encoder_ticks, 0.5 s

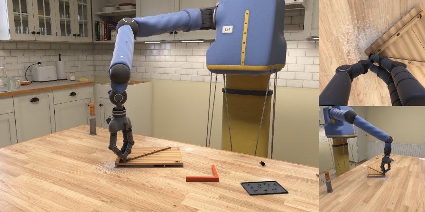R joints 83 26 -117 65 -62 8 -36, 890 -266 68, -5 0 -100, -98 20 5, 0, tips 0 -8 176, 15 6 178, -15 4 177. Torso joints 880. Base. Camera 1841 539 523, -83 -53 -19, -54 84 0
2989,2345,714,2789,1345,2134,1634,0,0,-8,176,15,6,178,-15,4,177,880,0,0,2048

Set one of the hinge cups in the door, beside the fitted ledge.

2983,2366,730,2808,1359,2121,1667,0,0,-5,175,15,2,177,-15,4,177,880,0,0,2048
